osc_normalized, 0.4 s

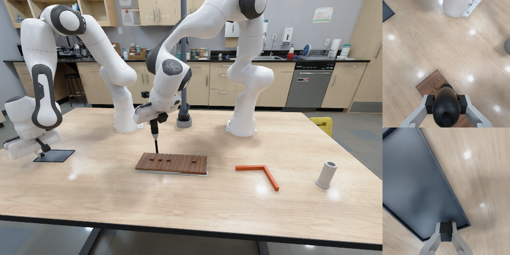R 403 -649 22, 0 0 -100, 90 -43 0, 0. L 358 -85 203, -34 -41 -85, -76 65 0, 33. Camera 1050 144 532, -88 -8 -46, -9 100 -1

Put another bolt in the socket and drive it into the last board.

[-0.001, 0.000, 0.072, 0.000, 0.000, 0.000, 0.75, 0.000, 0.000, 0.000, 0.000, 0.000, 0.000, 0.96]
